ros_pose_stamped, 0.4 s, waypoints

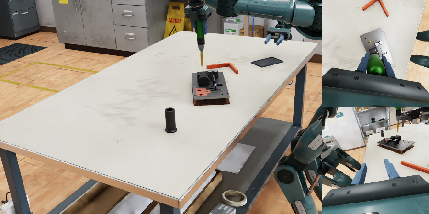R 374 -313 144, 2 98 -21, 100 -2 1, 51. L 584 62 283, -3 -26 -97, -100 8 1, 34. Base. Camera -252 1719 776, 50 -76 -42, -85 -52 -7
right_pose: {position: {x: 0.3737, y: -0.3128, z: 0.1438}, orientation: {x: -0.553, y: -0.546, z: -0.450, w: 0.440}}
right_gripper: {position: 0.0505}
left_pose: {position: {x: 0.5845, y: 0.0618, z: 0.2835}, orientation: {x: 0.671, y: -0.730, z: 0.085, w: 0.100}}
left_gripper: {position: 0.0339}
base: {forward: 0.0000, left: 0.0000, turn_left: 0.000}

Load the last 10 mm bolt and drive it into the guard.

right_pose: {position: {x: 0.3734, y: -0.3127, z: 0.1439}, orientation: {x: -0.553, y: -0.546, z: -0.449, w: 0.441}}
left_pose: {position: {x: 0.5931, y: 0.0642, z: 0.2674}, orientation: {x: 0.673, y: -0.728, z: 0.086, w: 0.097}}
left_gripper: {position: 0.0000}
